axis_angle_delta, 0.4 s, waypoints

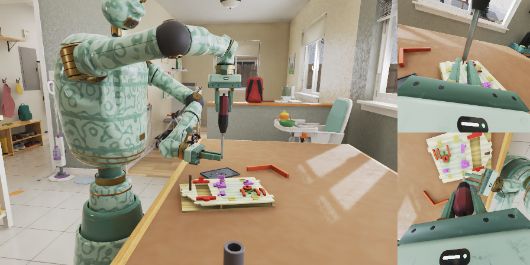R 484 -49 304, 0 -1 -100, -96 -27 1, 34. L 470 -47 121, 98 -17 -7, -17 -98 0, 16. Base. Camera 536 -992 410, -15 97 -20, 99 15 0

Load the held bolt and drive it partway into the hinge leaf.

right position: 2.4 0.4 0.9; gripper: 2.4
left position: -1.9 2.3 0.2; rotation: -0.69 0.72 0.03 0.8
base: 0.0 0.0 0.0
